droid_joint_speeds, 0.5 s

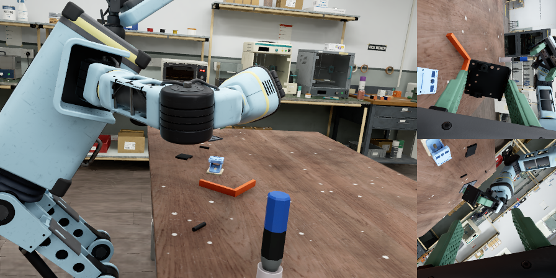R joints 110 72 -74 113 -30 56 -37, 456 -193 268, 0 94 -34, -86 17 47, 68. L joints 76 31 -42 106 -82 58 29, 503 6 185, 3 -94 -33, -36 -32 87, 53. Torso joints 353. Base. Camera 6 -1199 422, 35 91 -23, 94 -34 7

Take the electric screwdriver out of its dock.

[0.07, 0.38, 0.11, -0.10, -0.19, 0.62, 0.01, 0.41, 0.27, -0.08, -0.25, -0.03, -0.33, 0.27, -1.02, 0.64, 0.000, 0.000, 0.000, 0.000]
